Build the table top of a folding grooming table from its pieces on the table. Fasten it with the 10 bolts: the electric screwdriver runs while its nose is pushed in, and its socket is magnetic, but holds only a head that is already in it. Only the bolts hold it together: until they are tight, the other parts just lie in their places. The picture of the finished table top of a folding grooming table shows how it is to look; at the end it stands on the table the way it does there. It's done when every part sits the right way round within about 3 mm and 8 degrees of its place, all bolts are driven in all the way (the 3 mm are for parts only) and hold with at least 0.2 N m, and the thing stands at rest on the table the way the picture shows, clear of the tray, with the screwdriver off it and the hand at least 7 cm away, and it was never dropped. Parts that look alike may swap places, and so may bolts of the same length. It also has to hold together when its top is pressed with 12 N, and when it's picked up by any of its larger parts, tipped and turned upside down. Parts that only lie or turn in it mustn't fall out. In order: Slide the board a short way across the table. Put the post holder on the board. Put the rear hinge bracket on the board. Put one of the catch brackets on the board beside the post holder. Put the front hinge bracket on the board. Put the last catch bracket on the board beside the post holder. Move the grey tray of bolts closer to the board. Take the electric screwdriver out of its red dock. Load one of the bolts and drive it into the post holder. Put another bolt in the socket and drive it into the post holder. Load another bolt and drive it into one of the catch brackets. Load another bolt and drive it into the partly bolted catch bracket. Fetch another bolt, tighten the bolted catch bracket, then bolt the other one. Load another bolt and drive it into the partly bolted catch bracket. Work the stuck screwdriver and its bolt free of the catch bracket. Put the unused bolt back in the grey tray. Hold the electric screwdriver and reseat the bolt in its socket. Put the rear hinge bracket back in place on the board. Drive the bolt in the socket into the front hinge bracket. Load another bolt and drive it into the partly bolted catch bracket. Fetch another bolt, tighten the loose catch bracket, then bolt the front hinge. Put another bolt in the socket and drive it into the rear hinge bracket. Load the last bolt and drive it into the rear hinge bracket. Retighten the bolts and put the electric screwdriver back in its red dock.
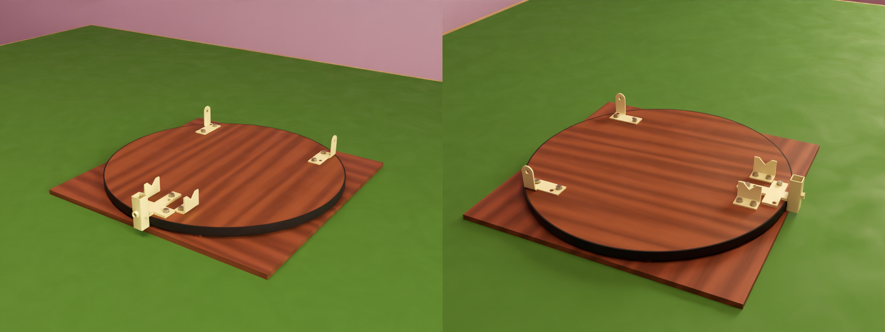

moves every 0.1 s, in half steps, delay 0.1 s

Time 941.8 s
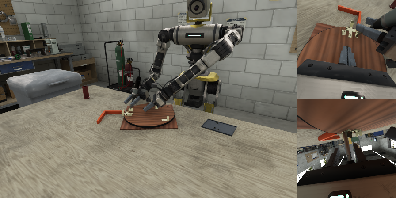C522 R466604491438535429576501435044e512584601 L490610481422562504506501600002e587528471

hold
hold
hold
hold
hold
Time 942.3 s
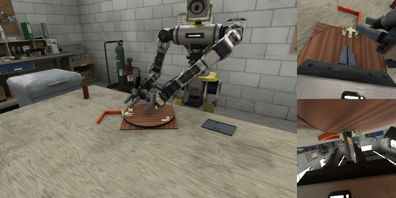C522 R466604491438534429576501435044e512584601 L490610481422562504506501600002e587528471

hold
hold
hold
hold
hold
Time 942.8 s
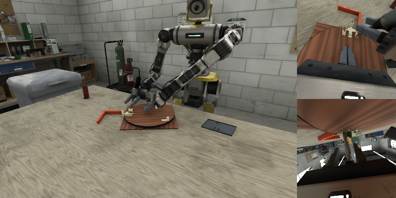C522 R466604491438535429576501435044e512584601 L490610481422562504506501600002e587528471

hold
hold
hold
hold
hold
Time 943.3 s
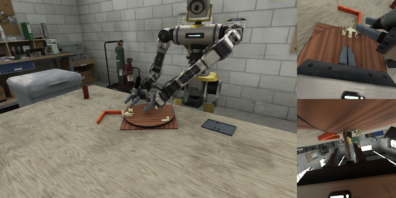C522 R466604491438534429576501435044e512584601 L490610481422562504506501600002e587528471

hold
hold
hold
hold
hold
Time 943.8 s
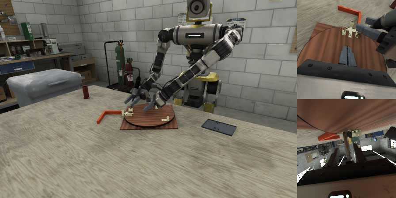C522 R466604491438535429576501435044e512584601 L490610481422562504506501600002e587528471

hold
hold
hold
hold
hold
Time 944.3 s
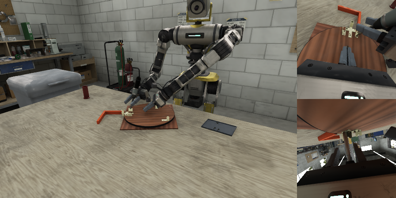C522 R466604491438535429576501435044e512584601 L490610481422562504506501600002e587528471

hold
hold
hold
hold
hold
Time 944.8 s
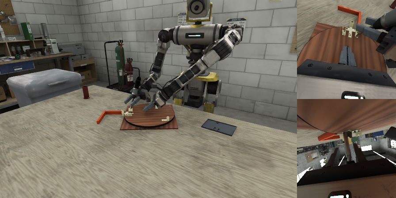C522 R466604491438535429576501435044e512584601 L490610481422562504506501600002e587528471

hold
hold
hold
hold
hold
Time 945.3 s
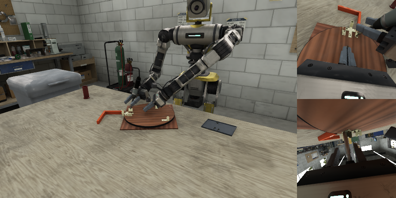C522 R466604491438534429576501435044e512584601 L490610481422562504506501600002e587528471

hold
hold
hold
hold
hold
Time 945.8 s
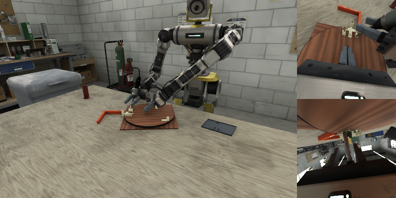C522 R466604491438535429576501435044e512584601 L490610481422562504506501600002e587528471

hold
hold
hold
hold
hold
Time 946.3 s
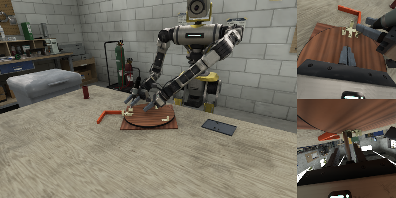C522 R466604491438535429576501435044e512584601 L490610481422562504506501600002e587528471

hold
hold
hold
hold
hold
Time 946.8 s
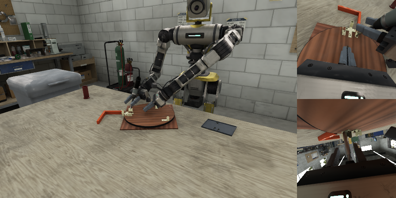C522 R466604491438535429576501435044e512584601 L490610481422562504506501600002e587528471

hold
hold
hold
hold
hold
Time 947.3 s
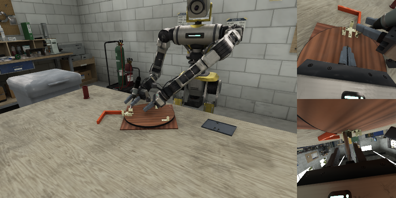C522 R466604491438535429576501435044e512584601 L490610481422562504506501600002e587528471

hold
hold
hold
hold
hold
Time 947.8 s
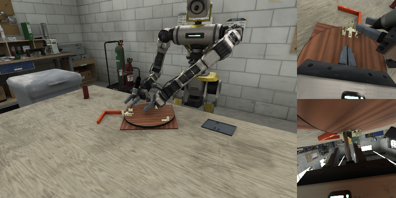C522 R466604491438535429576501435044e512584601 L490610481422562504506501600002e587528471

hold
hold
hold
hold
hold
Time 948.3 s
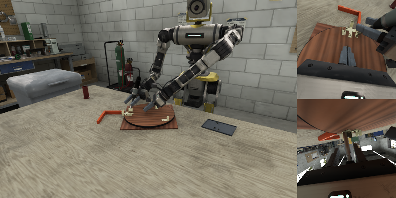C522 R466604491438534429576501435044e512584601 L490610481422562504506501600002e587528471

hold
hold
hold
hold
hold
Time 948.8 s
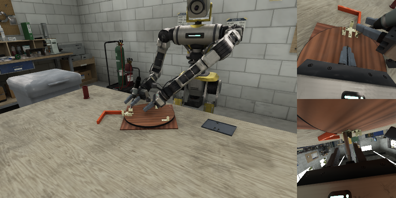C522 R466604491438535429576501435044e512584601 L490610481422562504506501600002e587528471

hold
hold
hold
hold
hold
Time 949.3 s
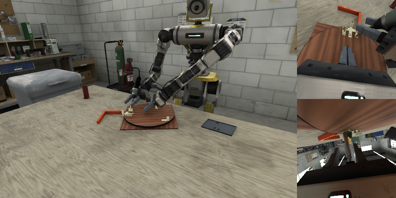C522 R466604491438535429576501435044e512584601 L490610481422562504506501600002e587528471

hold
hold
hold
hold
hold
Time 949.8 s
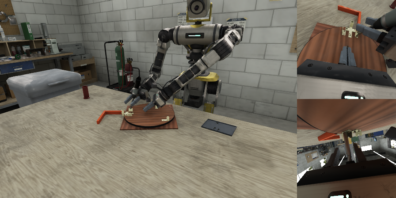C522 R466604491438534429576501435044e512584601 L490610481422562504506501600002e587528471

hold
hold
R500500500500500500503
R500502497
R499504496500500500492
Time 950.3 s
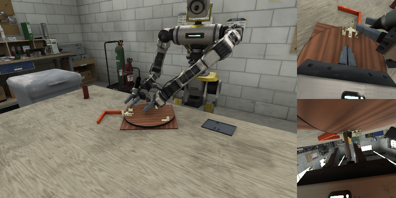C522 R466604491438534429576501435046e512584601 L490610481422562504506501600002e587528471

R499506496
R499508496500500500495
R498510494
R498508494500500500491
R499508496
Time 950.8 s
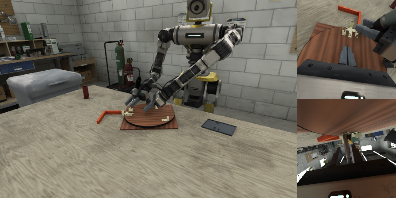C522 R466605490438534429576501435032e513585600 L490610481422562504506501600002e587528471

hold
R499502498
R499500498502500499489
hold
hold
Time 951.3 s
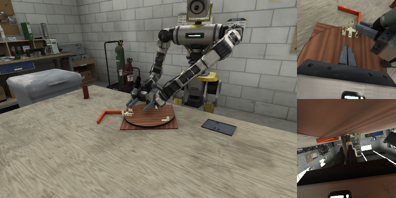C522 R466606489439534429576501435013e513585599 L490610481422562504506501600002e587528471

hold
R498498501
hold
R500500503501502502494
hold
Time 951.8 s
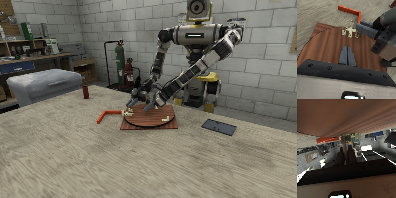C522 R466606489439534429576501435013e513585599 L490610481422562504506501600002e587528471

hold
hold
R501504502503500500495
hold
hold
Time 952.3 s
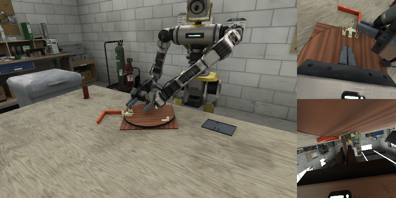C522 R466606489438533429575501434011e514585599 L490610481422562504506501600002e587528471

hold
hold
hold
hold
hold
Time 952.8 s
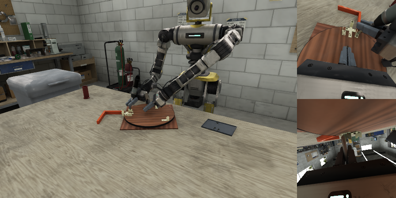C522 R466605489437533429575502434011e514585599 L490610481422562504506501600002e587528471

hold
hold
hold
hold
hold
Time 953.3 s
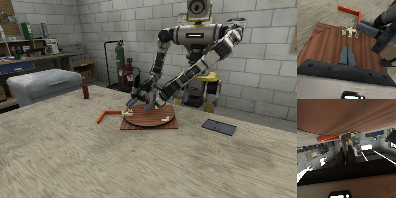C522 R466605489438533429575502434011e514585599 L490610481422562504506501600002e587528471

hold
R503508500
hold
hold
hold
